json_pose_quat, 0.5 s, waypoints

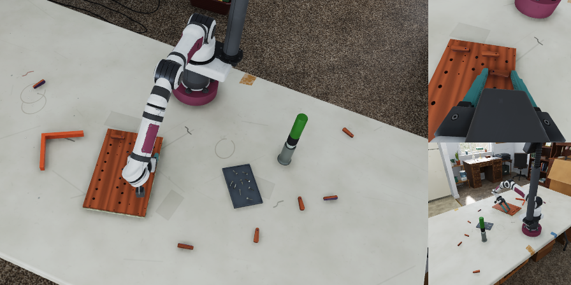R 361 -18 31, -67 -22 -71, -31 95 0, 53. Camera 1062 356 1255, -56 -13 -82, -37 92 11
{"arm": {"position": [0.361, -0.018, 0.031], "rotation": [0.379, 0.145, -0.912, 0.060], "gripper": 0.053}}

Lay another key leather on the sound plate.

{"arm": {"position": [0.381, -0.001, 0.060], "rotation": [0.342, 0.267, -0.901, 0.010]}}
